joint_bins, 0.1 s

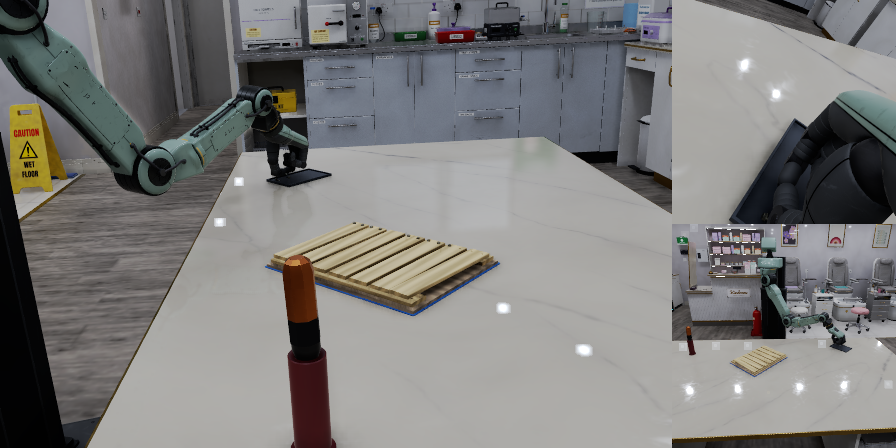R joints -65 29 83 5 -73 6, 332 646 10, -11 10 -99, 47 88 4, 0, tips 22 49 128, 25 64 130, 8 53 80, -13 50 72. Torso joints 521. Base. Camera 870 -999 445, -23 92 -32, 97 22 -5

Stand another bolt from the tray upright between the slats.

128 128 128 128 127 128 0 128 128 128 128 128 128 128 128 128 128 128 128 128 128 128 128
